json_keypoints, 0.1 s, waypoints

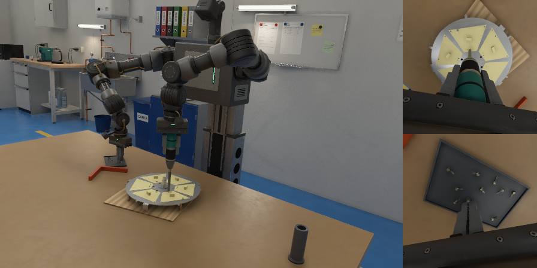R 379 -279 775, 0 -1 -100, 13 -99 1, 2. L 514 182 967, 1 0 -100, 71 -71 0, 36. Base. Camera 1362 953 1353, -77 -58 -26, -61 79 7
{"right": {"points": [379.4, -278.3, 895.0, 377.9, -268.4, 774.9, 380.7, -289.7, 775.1]}, "left": {"points": [513.3, 181.1, 1086.6, 533.7, 162.0, 966.6, 494.4, 201.3, 966.5]}, "base": [0.0, 0.0, 0.000]}

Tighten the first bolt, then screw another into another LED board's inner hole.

{"right": {"points": [379.1, -279.1, 894.2, 378.2, -269.6, 774.2, 381.0, -289.4, 774.2]}, "left": {"points": [512.9, 181.7, 1086.2, 520.8, 174.6, 966.3, 506.6, 188.8, 966.1]}, "base": [0.1, 0.0, 0.000]}
